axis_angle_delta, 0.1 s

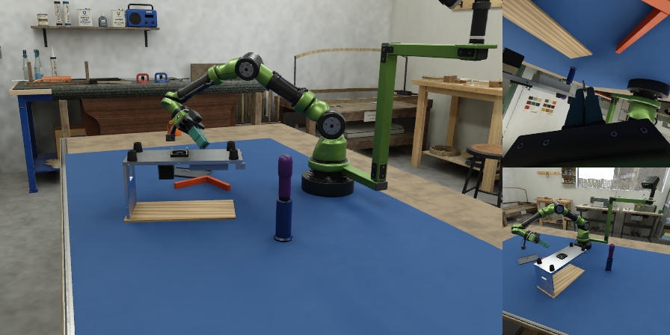R 377 -142 153, -25 83 -49, -74 -49 -45, 6. Camera 768 1223 473, -36 -89 -27, -93 38 1

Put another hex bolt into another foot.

position: -0.2 2.6 1.7; rotation: 0.66 0.53 -0.53 9.5; gripper: 0.6
